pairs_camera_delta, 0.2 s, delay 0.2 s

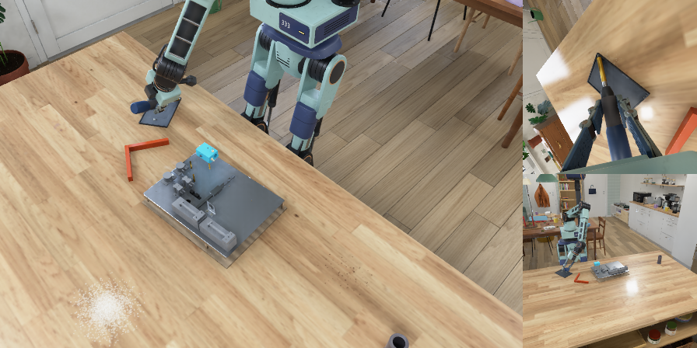R -337 -223 1447, -37 20 91, 48 88 0, 29. Base. Camera 1765, 0 -66 -75

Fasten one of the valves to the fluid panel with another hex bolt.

position x=+6 y=+2 z=-1 rotation rx=-0.2 ry=-2.1 rz=-2.6 grip=-29 | base forward=+0 left=+0 turn_left=+0.0
